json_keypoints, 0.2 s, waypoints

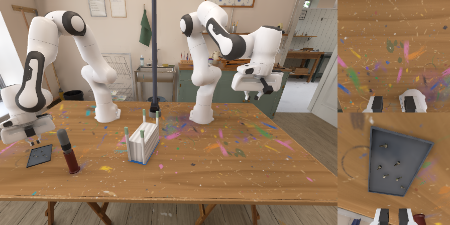R 472 -563 88, 19 19 -96, -69 72 0, 12. L 430 491 330, 1 0 -100, 0 -100 0, 27. Camera 1107 108 591, -89 0 -45, -1 100 1
{"right": {"points": [449.1, -585.8, 203.4, 483.5, -575.0, 87.8, 461.1, -551.7, 87.8]}, "left": {"points": [428.9, 491.2, 450.3, 429.6, 467.3, 330.4, 429.7, 514.5, 330.3]}}

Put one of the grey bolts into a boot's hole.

{"right": {"points": [446.2, -579.4, 197.8, 482.6, -573.2, 82.5, 464.1, -546.7, 82.6]}}
